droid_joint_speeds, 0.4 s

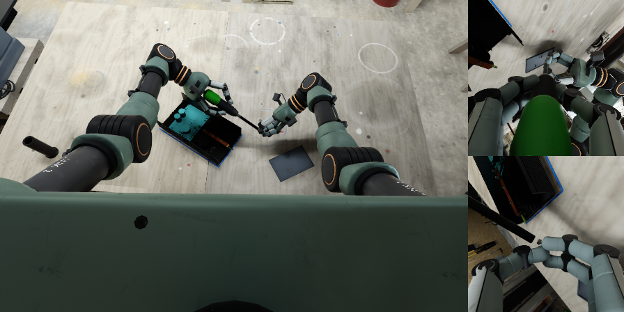R joints 29 0 44 40 -95 61, 482 -93 94, -30 63 -71, 29 -65 -70, 0, tips 0 -5 129, 12 4 130, -12 3 130. L joints 40 -2 36 52 -97 109, 538 34 185, -28 -79 -55, 47 -61 64, 20, tips 0 19 145, 12 -17 146, -12 -19 146. Torso joints 855. Base. Camera 111 1 830, 36 0 -93, 1 -100 0

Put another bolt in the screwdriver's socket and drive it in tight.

[0.00, -0.01, 0.02, 0.00, -0.01, 0.01, 1.00, 0.000, 0.000, 0.000, 0.000, 0.000, 0.000, 0.000, 0.000, 0.000, 0.00, 0.00, 0.00, 0.00, 0.00, 0.00, 0.96, 0.000, 0.000, 0.000, 0.000, 0.000, 0.000, 0.000, 0.000, 0.000, 0.000, 0.000, 0.000, 0.000]
